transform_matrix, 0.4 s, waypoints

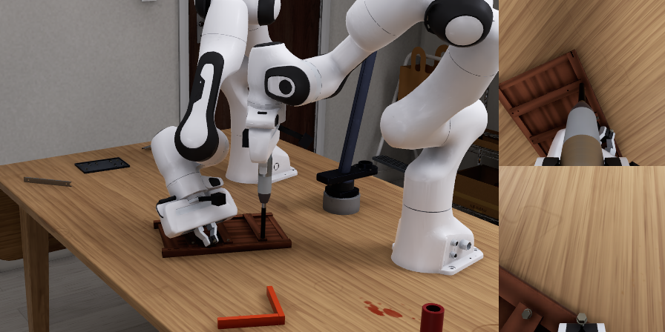R 455 59 34, -9 63 -77, 99 14 0, 2. L 333 104 209, 0 0 -100, 71 71 0, 32. Camera 1359 1529 774, -54 -78 -31, -83 56 2
right matrix: -0.110 0.990 -0.091 0.455 0.763 0.143 0.630 0.059 0.637 -0.001 -0.771 0.034; gripper: 0.002
left matrix: -0.707 0.707 -0.003 0.333 0.707 0.707 -0.002 0.104 0.001 -0.004 -1.000 0.209; gripper: 0.032

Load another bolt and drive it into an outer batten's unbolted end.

right matrix: -0.109 0.990 -0.092 0.455 0.764 0.142 0.630 0.059 0.636 -0.002 -0.771 0.030; gripper: 0.000
left matrix: -0.706 0.708 -0.008 0.333 0.708 0.706 0.009 0.104 0.012 0.000 -1.000 0.209; gripper: 0.000
